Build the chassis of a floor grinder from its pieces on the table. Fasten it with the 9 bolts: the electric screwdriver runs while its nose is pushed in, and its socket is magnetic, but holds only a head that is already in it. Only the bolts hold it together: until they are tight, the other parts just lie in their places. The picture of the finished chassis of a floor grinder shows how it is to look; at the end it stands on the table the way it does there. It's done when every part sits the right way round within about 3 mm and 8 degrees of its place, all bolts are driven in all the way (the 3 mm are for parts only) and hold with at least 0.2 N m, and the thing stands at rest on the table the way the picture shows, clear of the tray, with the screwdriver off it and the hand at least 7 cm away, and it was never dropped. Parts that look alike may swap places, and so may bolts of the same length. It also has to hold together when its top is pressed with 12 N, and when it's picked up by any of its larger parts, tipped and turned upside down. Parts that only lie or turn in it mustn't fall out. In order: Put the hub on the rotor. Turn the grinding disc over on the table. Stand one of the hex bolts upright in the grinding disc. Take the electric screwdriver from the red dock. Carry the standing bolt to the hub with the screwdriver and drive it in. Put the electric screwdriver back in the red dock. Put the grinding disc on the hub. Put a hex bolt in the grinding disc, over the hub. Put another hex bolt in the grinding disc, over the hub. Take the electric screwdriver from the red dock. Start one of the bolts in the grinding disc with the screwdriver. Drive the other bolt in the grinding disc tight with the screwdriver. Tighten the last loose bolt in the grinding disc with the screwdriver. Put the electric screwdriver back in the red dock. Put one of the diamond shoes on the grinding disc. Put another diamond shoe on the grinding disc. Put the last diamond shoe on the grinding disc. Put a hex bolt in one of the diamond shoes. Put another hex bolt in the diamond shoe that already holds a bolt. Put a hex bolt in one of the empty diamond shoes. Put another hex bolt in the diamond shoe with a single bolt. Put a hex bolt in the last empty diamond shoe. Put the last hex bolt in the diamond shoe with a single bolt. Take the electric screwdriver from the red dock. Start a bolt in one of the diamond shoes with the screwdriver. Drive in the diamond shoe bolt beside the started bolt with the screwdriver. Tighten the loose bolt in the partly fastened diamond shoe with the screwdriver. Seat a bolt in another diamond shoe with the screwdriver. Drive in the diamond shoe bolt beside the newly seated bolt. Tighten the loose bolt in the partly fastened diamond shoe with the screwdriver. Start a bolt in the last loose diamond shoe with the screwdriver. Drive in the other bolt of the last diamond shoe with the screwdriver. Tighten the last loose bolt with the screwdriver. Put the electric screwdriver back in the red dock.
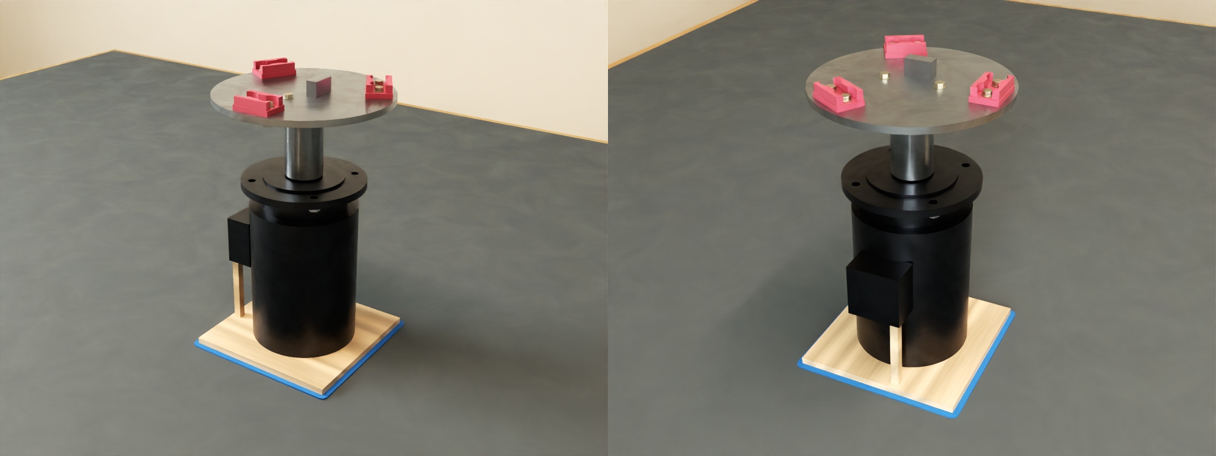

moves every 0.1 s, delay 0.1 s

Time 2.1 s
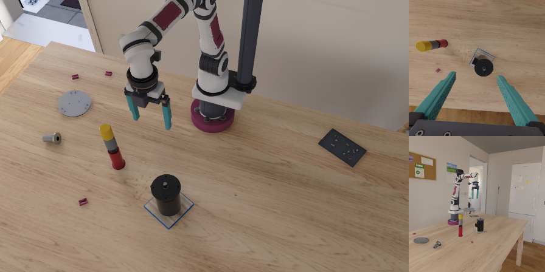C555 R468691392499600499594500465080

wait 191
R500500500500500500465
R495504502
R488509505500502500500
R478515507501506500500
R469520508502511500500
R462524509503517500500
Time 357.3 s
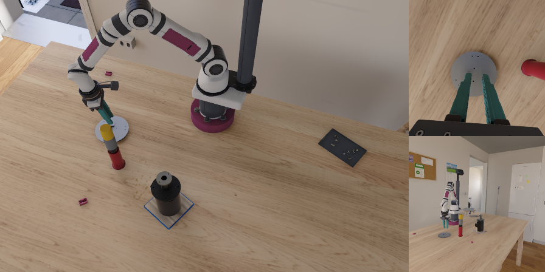C555 R414767453522598504508502400021

R490524510499499495500
R497519506
R500513502500500500500
R501507501
R500502500
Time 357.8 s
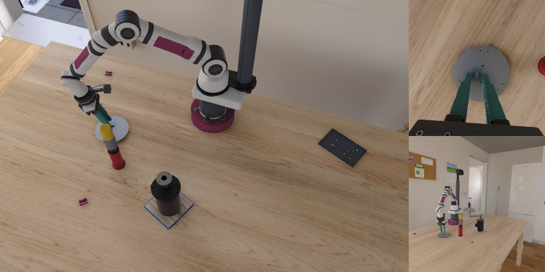C555 R412775456527596503509501400021

hold
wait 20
R500501500
R501504501
R502508501
R503509501
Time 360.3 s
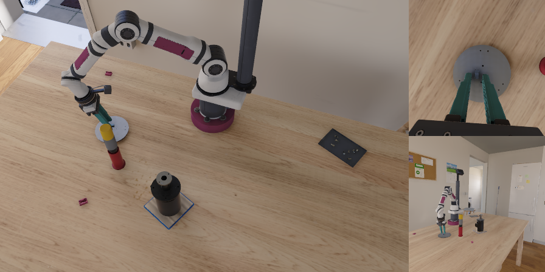C555 R412776456526596503509501400021

R503507500
R501504500
R500502500
R500501500
R501501500500500500480
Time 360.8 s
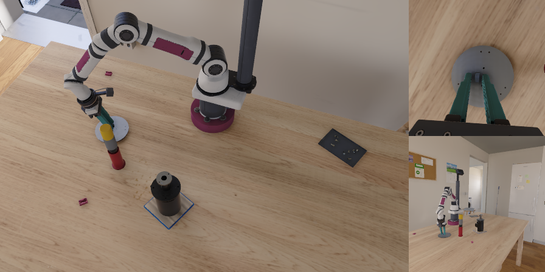C555 R413779456526596503509501400021

hold
hold
hold
hold
hold
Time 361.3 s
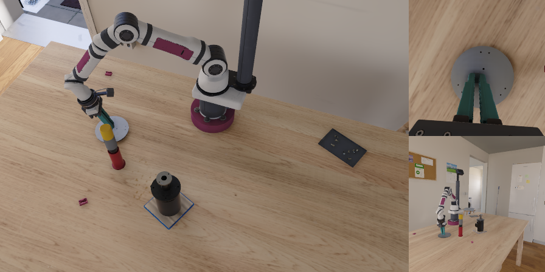C555 R414779456526596503509501400008

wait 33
R499499500
R499497500
R500493500500499500500
R502485499500498500500
R504478497499494500500
R508476494497487501500
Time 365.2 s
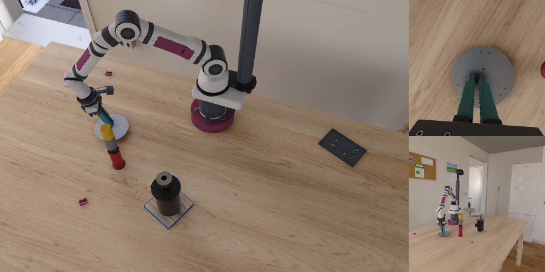C555 R414775456526597504511501401008

R513478492496479502500
R517480491496475502500
R518482490496474501500
R519483489496474501500
R520484488495473500500
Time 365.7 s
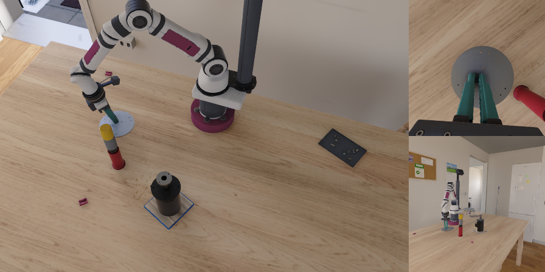C555 R421765451520598507550496413008

R521484488496473500500
R521483487496473500500
R520482486496473499500
R520481485497473499500
R520481484497473499500
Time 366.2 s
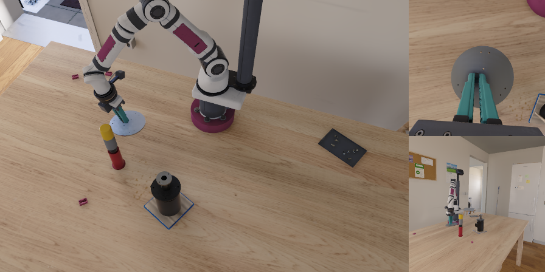C555 R433756444515599509588491453008

R520481483497473499500
R519482482496473500500
R518483481496473500500
R517484480497474500500
R516484479497473501500
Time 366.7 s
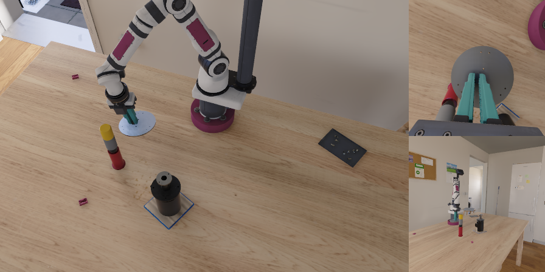C555 R442748436510599510599491496008

R515484478496473501500
R514485477496473502500
R513486477496474502500
R513486477496474502500
R512486476496473502500
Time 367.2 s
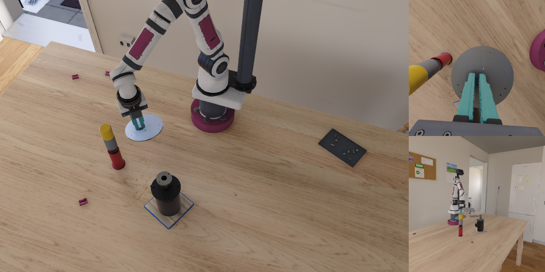C555 R451739423501600506588497548008

R512486476496473503500
R511486476497473504500
R511487475497473504500
R511487474497473504500
R512487474497473504500
